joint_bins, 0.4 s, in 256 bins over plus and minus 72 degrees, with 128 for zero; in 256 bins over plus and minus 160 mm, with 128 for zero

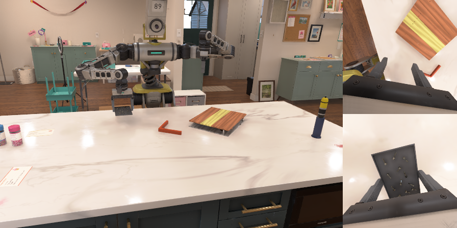R joints 49 58 -59 117 -110 95 51, 376 -248 82, 0 0 -100, 3 -100 0, 96. L joints 91 67 -63 127 -72 112 -48, 320 260 293, 0 0 -100, 93 -36 0, 66. Torso joints 385. Base. Camera 1789 -300 559, -91 22 -34, 23 97 2

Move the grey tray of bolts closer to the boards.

127 113 126 132 122 137 174 199 128 128 128 128 128 128 128 153 128 128 128 128
